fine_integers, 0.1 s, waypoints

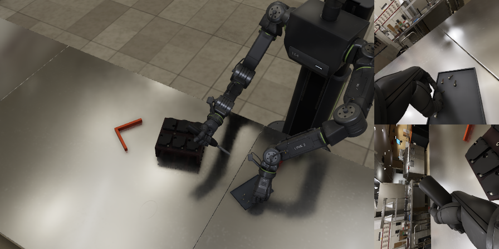R 733 -46 225, 73 64 25, 62 -45 -64, 0, tips 30 55 86, 17 30 60, 5 28 59, -8 25 56, -18 25 53. L 660 180 12, 3 -8 -100, -89 -45 1, 1, tips 15 -29 91, 15 -50 92, 5 -36 62, -8 -34 55, -18 -32 50. Base. Camera 1361 515 1326, -45 -46 -76, -71 71 0
73272,-4561,22506,-14662,15,-14169,0,3027,5480,8575,1668,2970,5962,464,2833,5939,-767,2469,5612,-1799,2452,5324,66048,18049,1156,26339,-16132,1080,134,1496,-2912,9051,1521,-4974,9176,488,-3638,6228,-805,-3394,5531,-1784,-3240,4976,0,0,0

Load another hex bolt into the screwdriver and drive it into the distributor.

73258,-4557,22614,-14711,-42,-14203,0,2884,5982,8261,1776,3666,4580,427,3749,4769,-867,3669,4412,-1814,3464,3641,66349,17472,106,26194,-16343,1088,213,1497,-2825,9049,1508,-5030,9161,478,-3646,6247,-805,-3368,5496,-1765,-3243,4909,-14,92,-9
